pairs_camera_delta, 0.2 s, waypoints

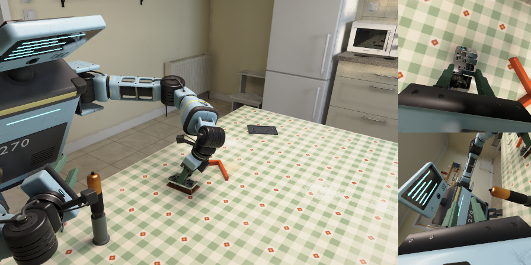R -293 77 716, -7 -47 88, 45 77 45, 30. L -50 159 1157, -43 70 57, 51 -33 79, 49. Base. Camera 1429, 3 -91 -41

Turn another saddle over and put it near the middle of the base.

R: position x=+0 y=+0 z=+0 | L: rotation rx=+0.0 ry=-0.1 rz=+0.1 grip=+14 | base forward=+0 left=+0 turn_left=+0.0
